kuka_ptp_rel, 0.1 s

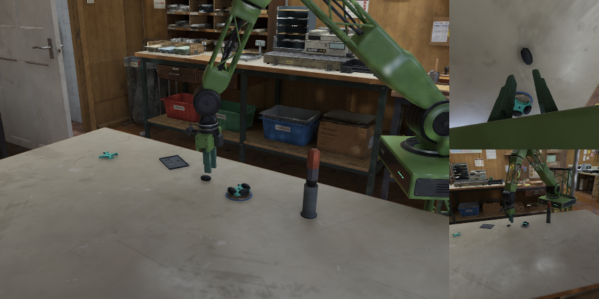R joints -7 44 113 -2 26 25, 779 82 49, -4 -2 -100, -28 -96 3, 32. Torso joints 607. Base. Camera 627 1340 599, 8 -93 -35, -100 -8 0

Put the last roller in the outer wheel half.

PTP_REL {A1 0.62, A2 0.41, A3 -0.11, A4 0.93, A5 -0.99, A6 -3.49}
